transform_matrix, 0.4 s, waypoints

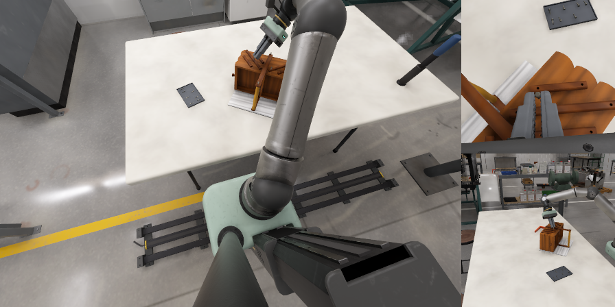R 585 -156 195, -11 64 -76, 99 15 -3, 6. Base. Camera -11 134 627, 39 -11 -91, -28 -96 0
matrix: -0.094 0.989 -0.114 0.585 0.758 0.145 0.636 -0.156 0.645 -0.027 -0.763 0.195; gripper: 0.006
base: 0.000 0.000 0.000

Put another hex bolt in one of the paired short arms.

matrix: -0.094 0.989 -0.114 0.584 0.758 0.145 0.636 -0.147 0.645 -0.027 -0.763 0.192; gripper: 0.000
